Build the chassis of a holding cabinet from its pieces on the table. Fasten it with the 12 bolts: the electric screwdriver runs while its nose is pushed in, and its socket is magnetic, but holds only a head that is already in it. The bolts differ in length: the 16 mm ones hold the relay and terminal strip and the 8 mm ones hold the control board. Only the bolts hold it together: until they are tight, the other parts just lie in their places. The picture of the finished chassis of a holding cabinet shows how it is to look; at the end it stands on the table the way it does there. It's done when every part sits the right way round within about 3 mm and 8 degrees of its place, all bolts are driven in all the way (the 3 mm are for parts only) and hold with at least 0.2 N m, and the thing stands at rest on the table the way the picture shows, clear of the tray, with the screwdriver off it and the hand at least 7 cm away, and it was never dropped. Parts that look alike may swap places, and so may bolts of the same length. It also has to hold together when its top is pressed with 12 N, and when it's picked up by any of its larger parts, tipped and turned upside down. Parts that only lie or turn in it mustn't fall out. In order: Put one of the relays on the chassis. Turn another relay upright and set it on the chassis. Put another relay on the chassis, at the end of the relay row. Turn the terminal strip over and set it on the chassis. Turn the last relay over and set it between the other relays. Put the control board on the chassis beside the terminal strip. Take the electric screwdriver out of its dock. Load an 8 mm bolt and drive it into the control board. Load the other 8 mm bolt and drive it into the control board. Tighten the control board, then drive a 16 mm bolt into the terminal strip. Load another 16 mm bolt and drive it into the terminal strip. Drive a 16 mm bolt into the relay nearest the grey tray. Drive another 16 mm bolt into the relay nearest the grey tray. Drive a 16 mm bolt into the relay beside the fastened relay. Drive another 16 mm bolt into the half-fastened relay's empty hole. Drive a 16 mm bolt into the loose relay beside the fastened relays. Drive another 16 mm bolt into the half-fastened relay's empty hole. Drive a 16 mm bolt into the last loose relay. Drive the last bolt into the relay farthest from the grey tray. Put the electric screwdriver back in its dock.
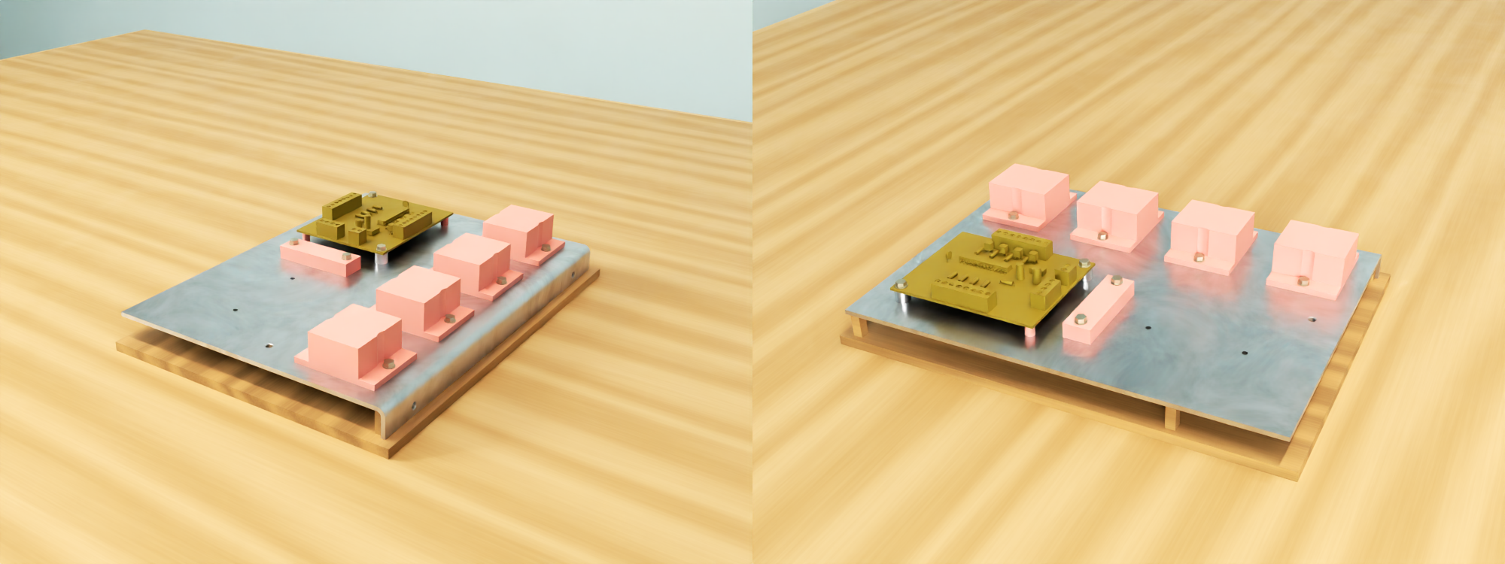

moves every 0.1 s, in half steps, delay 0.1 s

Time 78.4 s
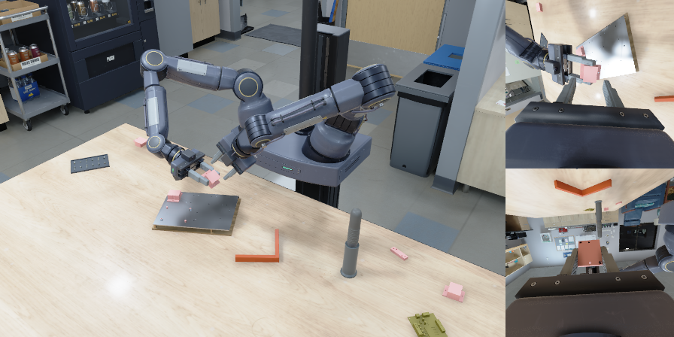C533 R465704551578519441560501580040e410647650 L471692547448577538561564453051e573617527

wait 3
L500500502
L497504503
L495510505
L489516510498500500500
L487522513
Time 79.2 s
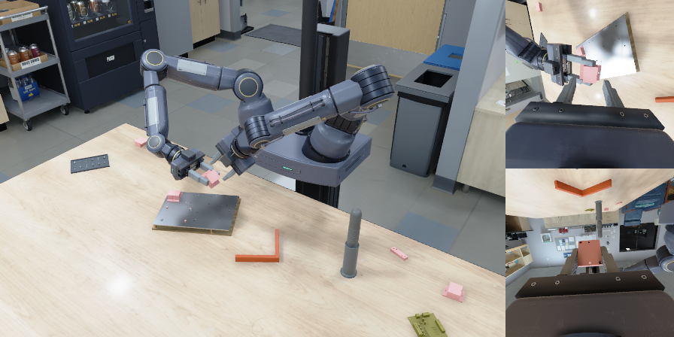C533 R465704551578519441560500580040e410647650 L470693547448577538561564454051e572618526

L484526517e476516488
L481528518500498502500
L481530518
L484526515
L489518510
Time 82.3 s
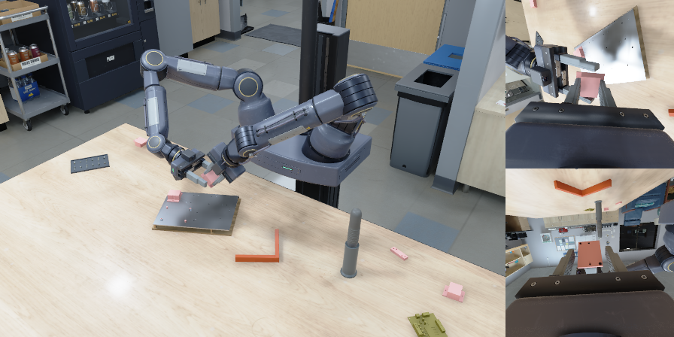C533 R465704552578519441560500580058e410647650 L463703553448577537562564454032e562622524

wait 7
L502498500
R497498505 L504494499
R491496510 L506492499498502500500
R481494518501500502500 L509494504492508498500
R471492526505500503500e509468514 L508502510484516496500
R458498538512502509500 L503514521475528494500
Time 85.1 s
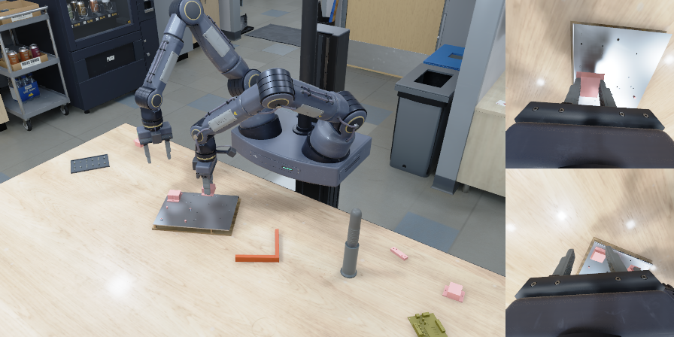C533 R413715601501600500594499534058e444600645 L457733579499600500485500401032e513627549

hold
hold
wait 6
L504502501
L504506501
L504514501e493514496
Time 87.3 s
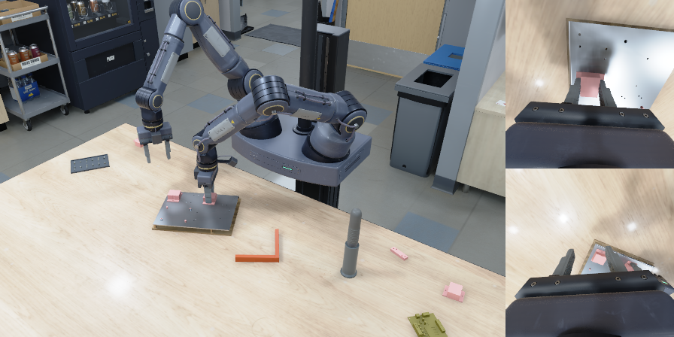C533 R413715601500600501594499534058e444599645 L457742579499600500485499401032e509633550

hold
hold
hold
hold
L502502500500500500515
L502502500500500500508
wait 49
L504496501
L504488501
L503474497
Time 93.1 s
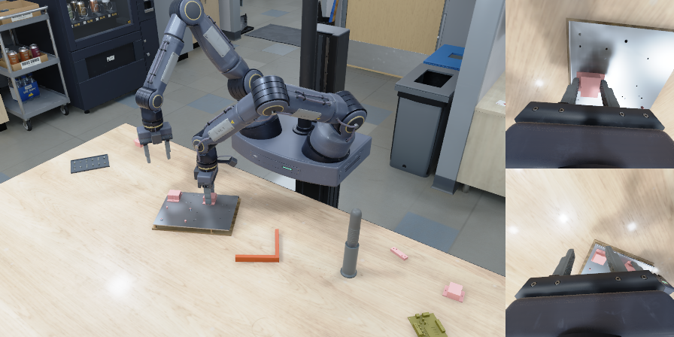C533 R413715601500600501594499534058e444599645 L457743579499600500485499401040e509633550

L503464488500498500500
L508462475500492500500
L513466460500486500505
L518476442500480500500e534488467
L519484426500474500503
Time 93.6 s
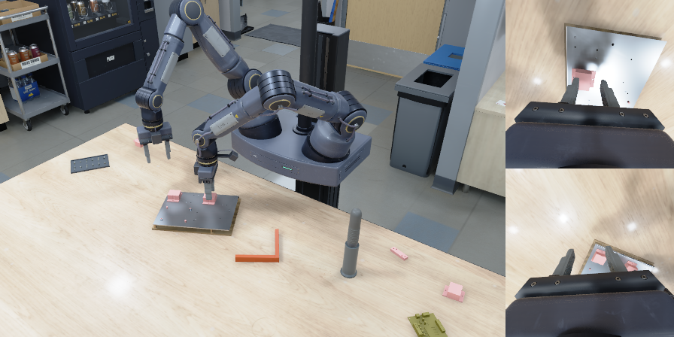C533 R413715601500600501594499534058e444599645 L458734574499600500491499400040e515627547

L522490413500472500500
L525492403500470500500
L526492399500468500500
L524492397500468500504
L522494398500468500500
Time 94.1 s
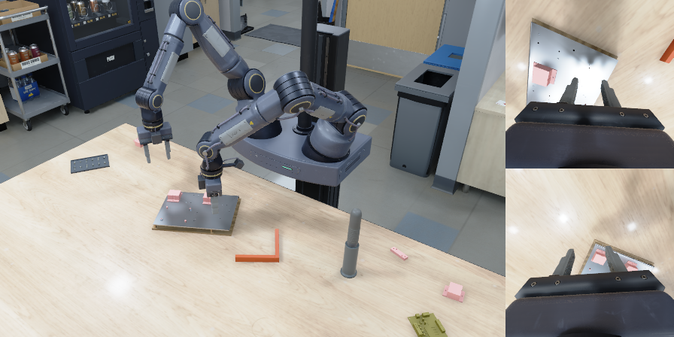C533 R413715601500600501594499534058e444599645 L464731549499600499519500402043e526625537

L520496396498466501505
L520500398500466502500
L522502398500468500507e528524469
L527504404500468500500
L533504409500468500500
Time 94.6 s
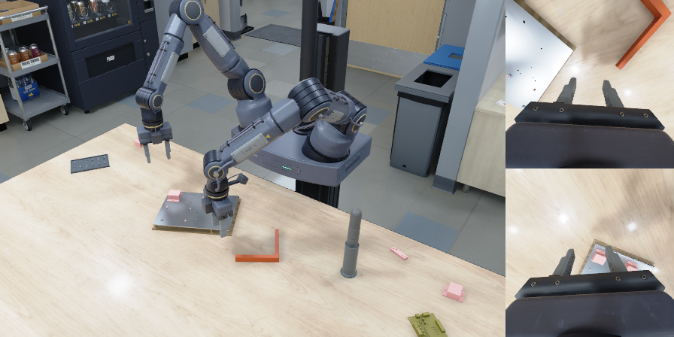C533 R413715601500600501594500534058e444599645 L470731521499600499548500412050e535628529

L550500417498468500500
L561498430498468500503
L574500437500466500500
L581504443500468502500
L584504448500468502500e555494484
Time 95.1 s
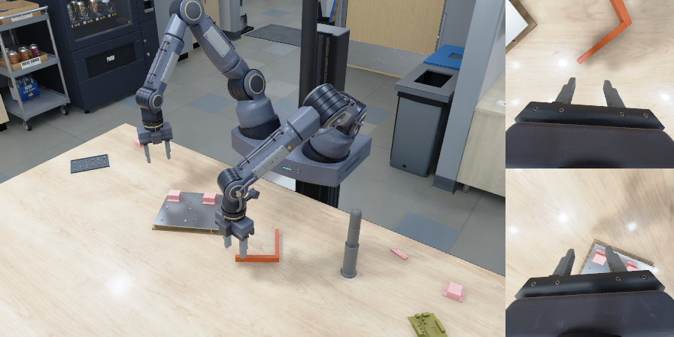C533 R413715601500600501594500534058e444599645 L484732499499600499573500432053e545629524

L586500448500468500503
L588500447500468500500
L586500448500468500500
L581498453500470500500
L585496454500470500503
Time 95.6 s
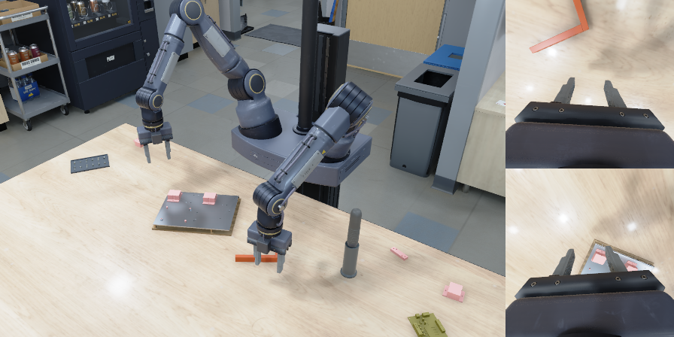C533 R413715601500600501594500534058e444599645 L508732484499600499590501457056e560627521

L587496453500468500500e548502495
L587496451500468500500
L588496447500468500500
L586496446498468500503
L590498447498468500500
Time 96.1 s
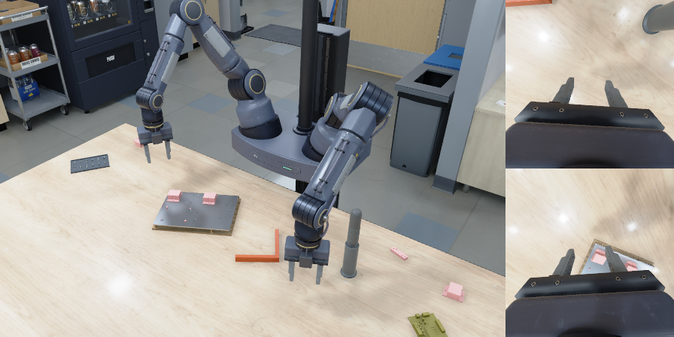C533 R413715601500600501594500534058e444599645 L532732470499600499599501485059e572627520

L590498449500468500500
L589500453500468500500
L592500460500468500500
L594500477500468498500e539512499
L592496495500468500500
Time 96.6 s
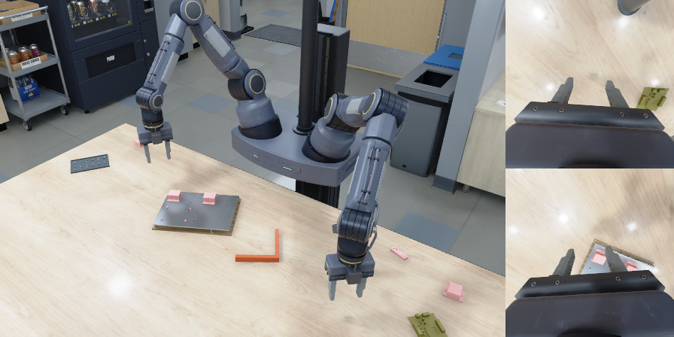C533 R413715601500600501594500534058e444599645 L557732456500600498599501516062e581631519

L595494508500468500500
L596492518500466500500
L596492527498466500500
L597494533500468500500
L599496535500468500500
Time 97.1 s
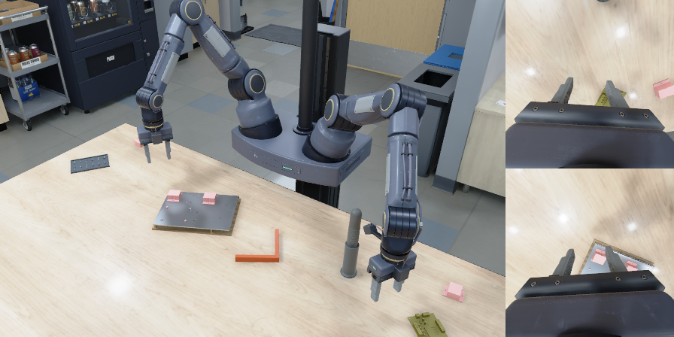C533 R413715601500600501594500534058e444599645 L583731459500600498589501546062e593627523

L597498533500468500500
L599500531500468500500
L599502531500468500500
L598498531500468500500
L596498530500468500500e539504519
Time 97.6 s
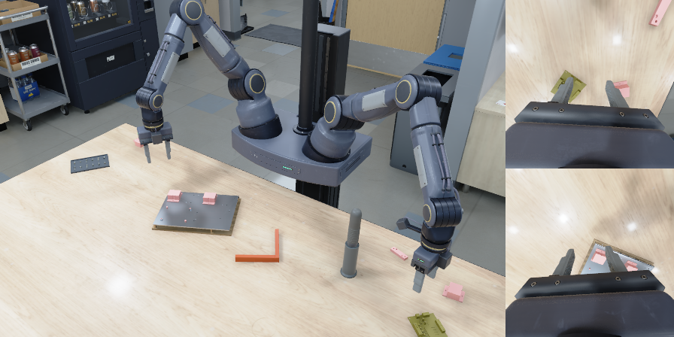C533 R413715601500600501594500534058e444599645 L611731468500600498571501571062e604624530

L584506526500472498500
L569514520500478498500
L550520514500484500500
L537522511500488500500
L519520508
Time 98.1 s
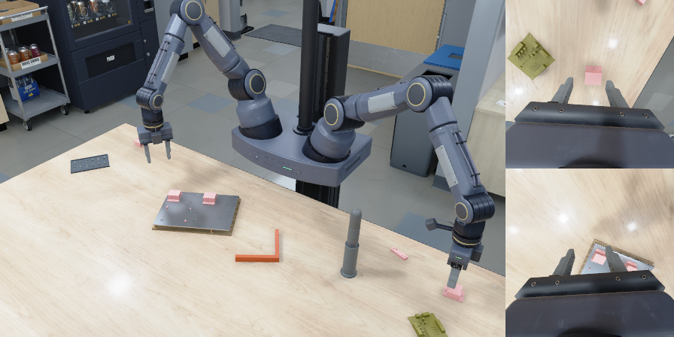C533 R413715601500600501594500534058e444600645 L632734474501600499552500586062e612626533

L507514506
hold
L500500502
hold
hold
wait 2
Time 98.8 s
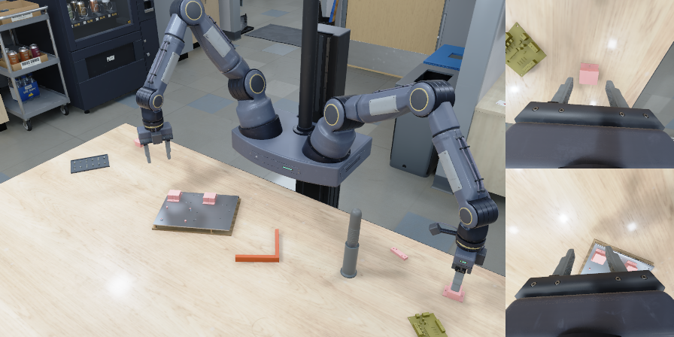C533 R413715601500600501594500534058e444600645 L634737475501600499550500587062e613629532

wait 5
L500502502
L500510500
L500520498
L499528496
L499534498
L498532501
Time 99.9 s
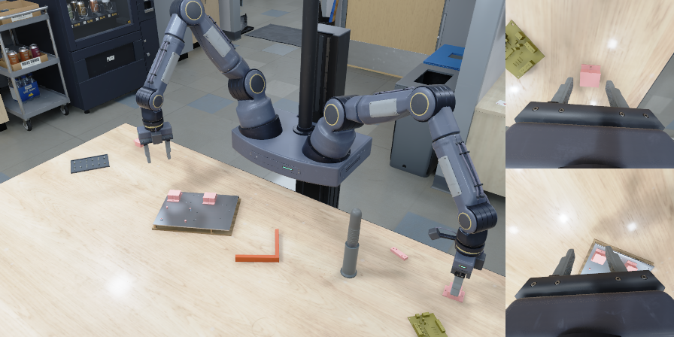C533 R413715601500600501594500534058e444600645 L634742474501600499550500587062e613632530

L499524504500500500500
L501514504
L501506504
hold
L500498502
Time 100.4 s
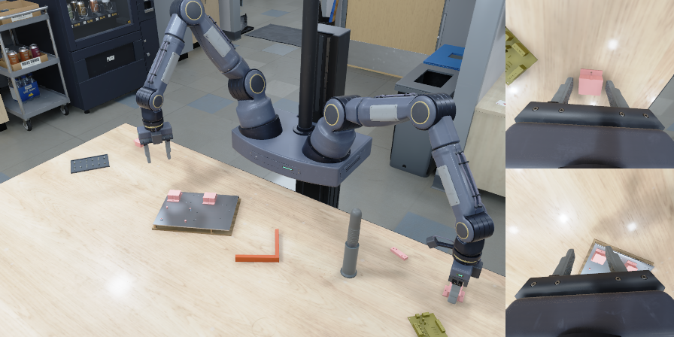C533 R413715601500600501594500534058e444600645 L634748474501600499550500587062e614636528

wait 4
L500498502500500500460
L500498502500500500460
L500498502500500500460
hold
hold
L500498502500500500460
L500498502500500500490
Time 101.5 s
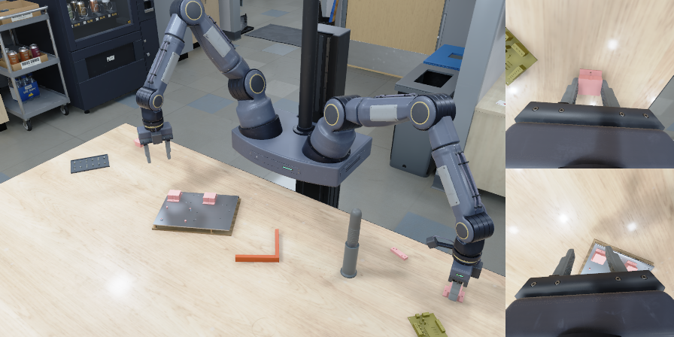C533 R413715601500600501594500534058e444600645 L634748474501600500550500587040e614636528

L500498502500500500490
L500498502500500500490
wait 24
R501498502500500500505
R506500501497498497500 L501492502
R512500501492496490500 L501486502
R523498499482490479500 L499474506
R534498496472486471505 L494464509500502500500
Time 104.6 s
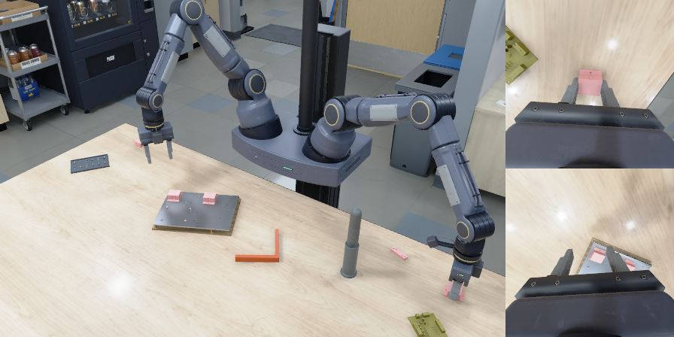C533 R415715601504600498594497535063e444600646 L634747474501600500550500587040e614636528

R547500492462482462500 L486458517500506502500
R556498488455478457505 L475458527501510502500
R560494489447476453500 L462462538501514504500
R560490489442478450505 L447466549503520507500
R562488490438480451500 L439474560504524507500e496454534
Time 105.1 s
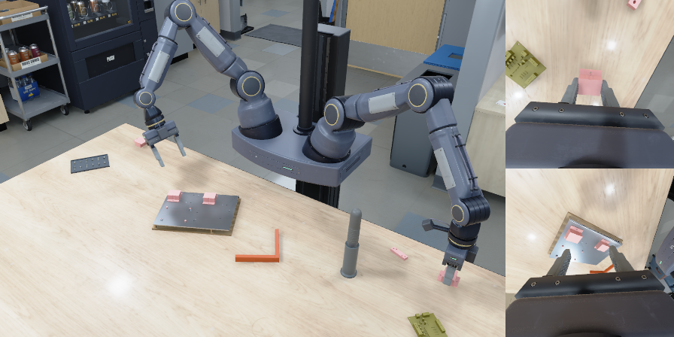C533 R428715598541585468581482556073e435607659 L628737479499600500556500583040e612625534

R566484489434482450500 L433478567504526509500
R561482492433486454500 L428480570504528509500
R554482496436490458500 L424482571504528509500
R543482500445492465500 L424484573504528509500
R533484499457494472504 L426482573504528509500
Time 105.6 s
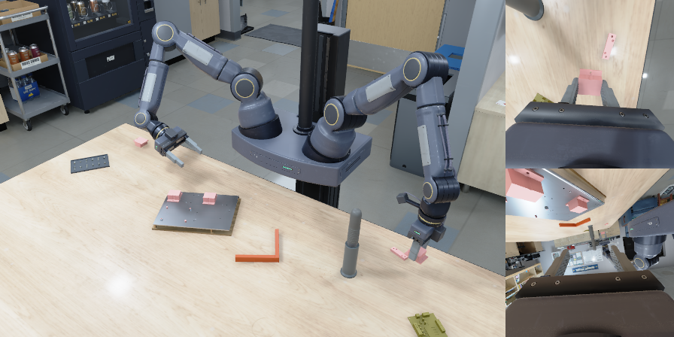C533 R445711595575529441564490576078e418631673 L609731497493600505575502566040e609612543

R525490500470496481500e480558508 L428480572504528509500
R516494502480498487500 L426480573502528511500
R508496502491500494500 L422480570501526513500
L418480571501526513500
R502500500500500500497 L420480572502528511500
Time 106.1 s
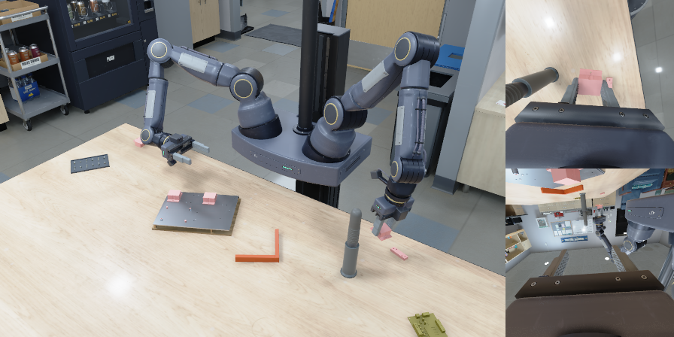C533 R450708594580500439561500580082e413646676 L588727516485599509589509545040e605603552

L420482572502528511500
L424480571501526513500
R501498502500500500507 L428476570501526513500
L427478565501528513500
L423484558499528512500e497496505
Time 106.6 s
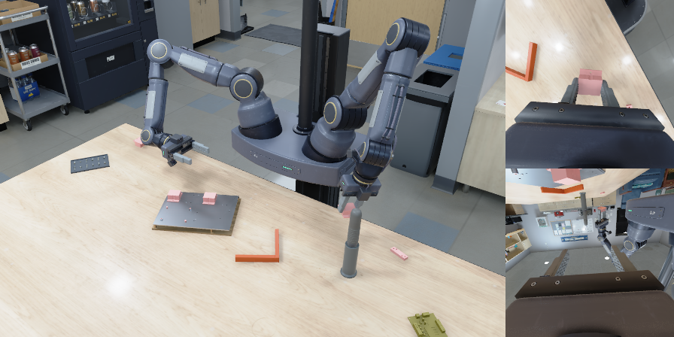C533 R450708594580500439561500580079e413646676 L566721535479597515596518520040e600597559

L416484550499526514500
L416482544499526514500
L415480538497526514500
L416480536497524514500
L412482541498524516500
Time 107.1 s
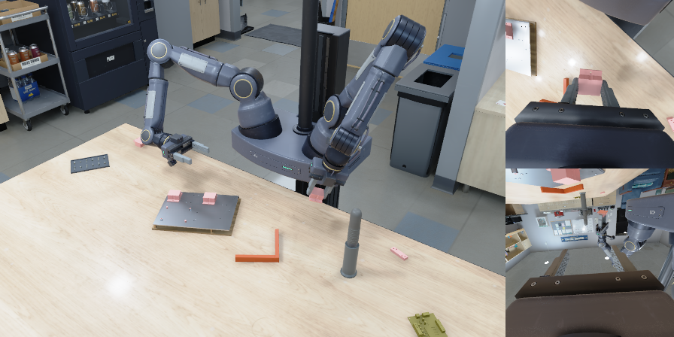C533 R450708594580500439561500580079e413646676 L543717548472594519595529495040e597597558

L410486545498526516500
L405484546496526516500
L404482541496526516500
L407482538496524516500
L405482537496524516500
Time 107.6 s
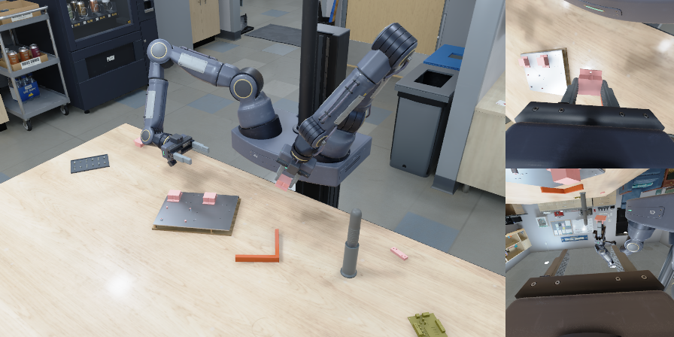C533 R450708595580500439561500580079e413646676 L518712560465591524587541471040e588600548

L405482537496524516500
L409482538494524517500
L408482540494524517500e434518476
L412480541494524517500
L411480539494522517500
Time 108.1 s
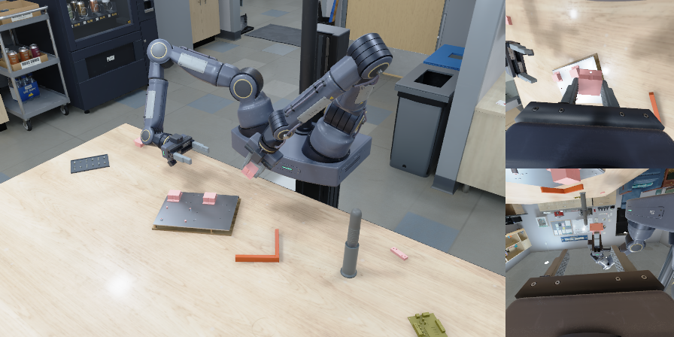C533 R450708595580500439561500580079e413646676 L491708570459587529571550450040e571603540

L411478539494522515500
L425482532495520513500
L443486526497516512500
L463490518498510510500
L479492510499506506500
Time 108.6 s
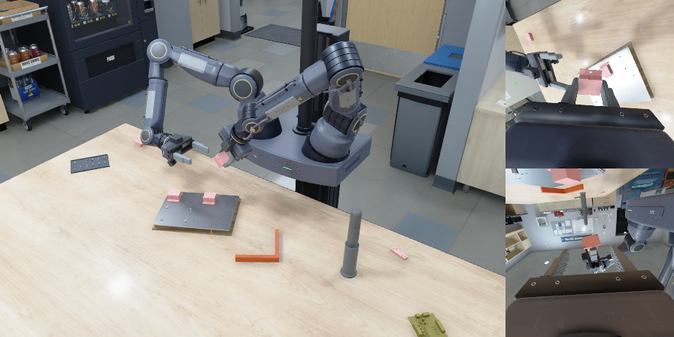C533 R450708595580500439561500580079e413646676 L469703580454582534553555435040e554607538

L491494504
hold
hold
L504498501
hold
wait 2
